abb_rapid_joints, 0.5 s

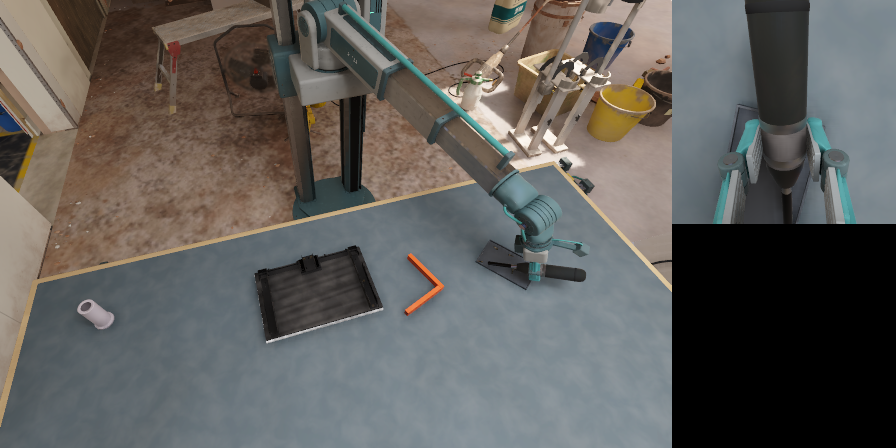R joints -20 79 177 177 16 -66 144, 834 342 55, 14 31 -94, 78 -62 -9, 34. Torso joints 690. Base. Camera 1177 -277 909, -59 14 -79, 27 96 -3
MoveAbsJ [-19.9,79.3,177.2,177.2,15.7,-65.9,144.3], vmax, fine, tool0;
g_MoveTo 33.7;
Set_torso [690.0];
Set_base [0.0,0.0,0.0];

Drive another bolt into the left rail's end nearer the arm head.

MoveAbsJ [-23.6,78.2,158.1,158.0,-1.4,-56.8,155.6], vmax, fine, tool0;
g_MoveTo 0.0;
